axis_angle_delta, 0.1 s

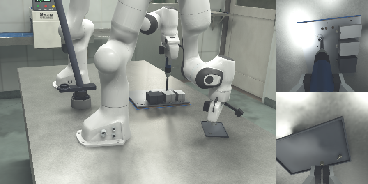R 472 -461 46, -4 4 -100, -70 -71 0, 2. L 478 -1 204, 5 3 -100, -18 -98 -4, 30. Camera -304 -1487 591, 36 88 -32, 93 -37 3

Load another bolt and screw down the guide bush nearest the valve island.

right position: -0.3 2.1 0.6; rotation: 0.14 0.30 -0.94 17.5; gripper: 0.0
left position: -0.1 0.1 -0.4; rotation: -0.68 -0.71 -0.19 0.3; gripper: 0.0
